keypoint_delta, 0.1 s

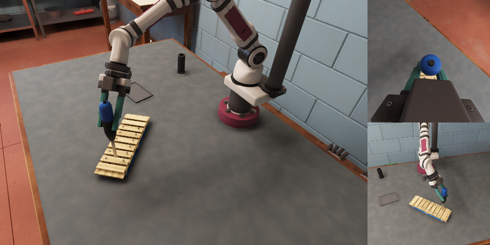R -199 487 541, -17 82 -55, -96 0 29, 34. Camera 685, 3 66 75, 100 -4 0

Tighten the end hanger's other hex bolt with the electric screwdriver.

R517500496466501510532501491
